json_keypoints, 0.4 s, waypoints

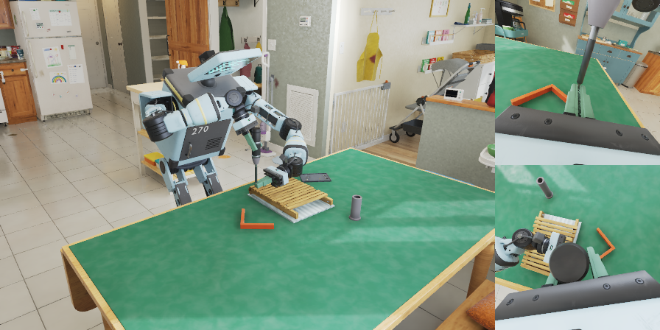R 589 -82 296, 45 22 -86, 43 -90 0, 36. L 588 -71 123, -4 -99 -15, -100 4 0, 2. Base. Camera 1716 -1017 804, -73 57 -37, 62 78 0
{"right": {"points": [534.6, -107.6, 399.5, 577.2, -56.1, 295.9, 601.2, -107.2, 295.8]}, "left": {"points": [593.2, 47.1, 141.1, 577.1, -70.9, 122.8, 598.9, -71.9, 122.8]}, "base": [0.0, 0.0, 0.000]}

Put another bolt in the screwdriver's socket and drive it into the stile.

{"right": {"points": [531.2, -101.5, 400.6, 580.8, -59.9, 297.0, 595.7, -103.8, 296.9]}, "left": {"points": [592.7, 47.2, 142.1, 577.5, -70.9, 124.0, 597.5, -71.7, 124.1]}, "base": [-0.1, 0.1, 0.000]}
